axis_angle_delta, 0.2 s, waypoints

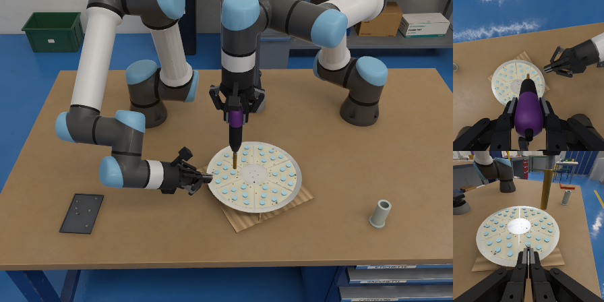R 530 -185 156, -34 81 -48, 92 39 0, 2. L 520 -96 384, 0 -1 -100, -13 -99 1, 35. Camera 1305 -138 1034, -71 2 -70, 2 100 0

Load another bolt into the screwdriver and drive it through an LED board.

right position: 0.1 4.1 0.9; rotation: 0.80 0.36 0.48 9.4; gripper: 0.0
left position: 0.0 0.0 0.1; rotation: -0.95 0.15 -0.27 0.1; gripper: 2.5
